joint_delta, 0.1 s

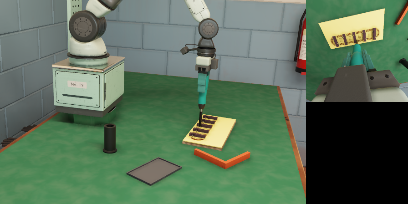R joints -4 36 1 112 -4 32 15, 447 2 173, 0 -2 -100, -12 -99 2, 34. Camera 577 -1385 552, -21 93 -31, 97 24 4

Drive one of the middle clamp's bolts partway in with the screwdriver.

R500503500504500492500466
